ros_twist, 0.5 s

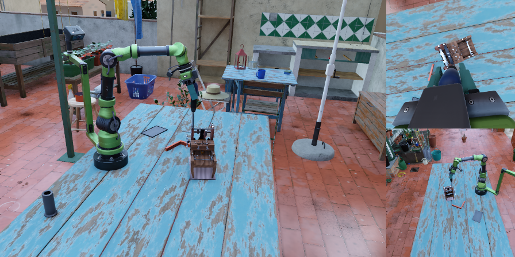R 352 -217 365, 26 -27 -93, -71 -71 1, 39. Camera -461 -1364 811, 53 75 -40, 83 -56 4

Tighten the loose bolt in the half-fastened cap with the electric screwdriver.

twist: {linear: {x: 0.000, y: 0.000, z: -0.008}, angular: {x: 0.00, y: 0.00, z: 0.00}}
gripper: {position: 0.000}
